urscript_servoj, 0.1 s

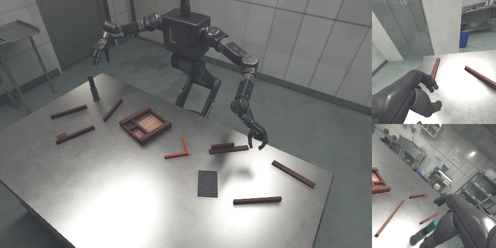R joints 38 64 -18 122 56 -69 28, 492 -300 274, 30 6 -95, 93 20 31, 96, tips 15 -12 123, 23 106 124, 6 106 125, -10 40 66, -21 39 59. L joints 73 70 -80 57 45 -71 122, 476 747 126, 37 17 -91, 42 -91 0, 28, tips 15 -26 125, 24 -68 125, 6 -68 125, -10 -41 66, -22 -39 60. Torso joints 280. Base. Camera 1373 928 1059, -61 -41 -68, -56 83 1
servoj([0.6675, 1.1143, -0.3062, 2.1334, 0.9691, -1.2108, 0.4966]) # right
rq_move(0) # right
set_thumb([0.015, -0.012, 0.123]) # right
set_index([0.023, 0.106, 0.124]) # right
set_middle([0.006, 0.106, 0.125]) # right
set_ring([-0.010, 0.040, 0.066]) # right
set_little([-0.021, 0.039, 0.059]) # right
servoj([1.2796, 1.2137, -1.3978, 0.9878, 0.7853, -1.2329, 2.1263]) # left
rq_move(182) # left
set_thumb([0.015, -0.026, 0.125]) # left
set_index([0.024, -0.068, 0.125]) # left
set_middle([0.006, -0.068, 0.125]) # left
set_ring([-0.010, -0.041, 0.066]) # left
set_little([-0.022, -0.039, 0.060]) # left
set_torso([0.280])
set_base([0.000, 0.000, 0.0000])

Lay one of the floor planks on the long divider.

servoj([0.6466, 1.1282, -0.2924, 2.1231, 0.9835, -1.1877, 0.4860]) # right
set_ring([-0.010, 0.040, 0.067]) # right
servoj([1.2854, 1.2197, -1.3981, 1.0158, 0.7752, -1.2530, 2.1393]) # left
set_thumb([0.015, -0.025, 0.125]) # left
set_little([-0.021, -0.039, 0.060]) # left
set_base([0.002, -0.020, -0.0426])
